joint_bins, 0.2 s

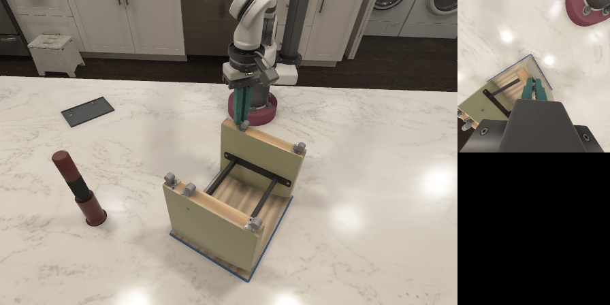R joints 11 4 122 -17 62 128, 291 -58 200, 0 0 -100, -40 92 0, 6. Camera 796 -96 610, -69 2 -72, -1 100 4

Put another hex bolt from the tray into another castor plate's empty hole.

128 129 128 128 127 129 0
